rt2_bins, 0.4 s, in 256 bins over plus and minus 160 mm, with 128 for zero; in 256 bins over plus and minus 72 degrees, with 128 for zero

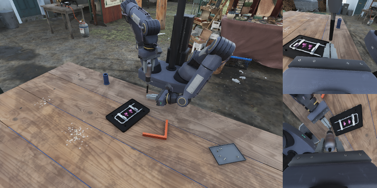R 420 -2 1047, -1 -1 -100, 86 -51 0, 34. L 419 11 857, 2 -96 -27, -100 -2 0, 2. Base. Camera 1104 316 1474, -69 -36 -63, -48 88 2

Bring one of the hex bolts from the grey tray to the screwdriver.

0 128 128 128 128 128 128 255 128 129 136 128 128 128 254 128 128 128
